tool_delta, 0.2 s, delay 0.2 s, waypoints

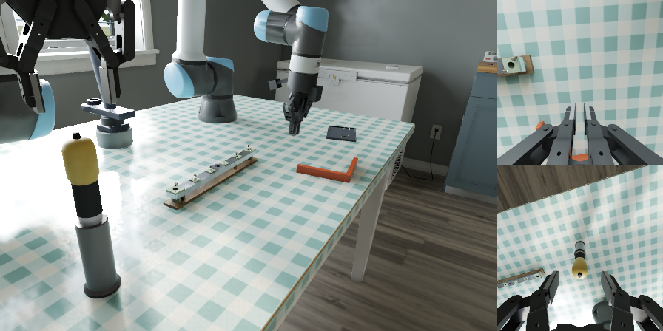R -176 66 345, 0 100 1, -75 0 -67, 63. L 136 255 892, -6 100 6, 60 -1 80, 11. Camera 342, 1 39 92, 100 -3 0

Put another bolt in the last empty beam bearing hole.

R500500500501498501500 L465638500498535504500
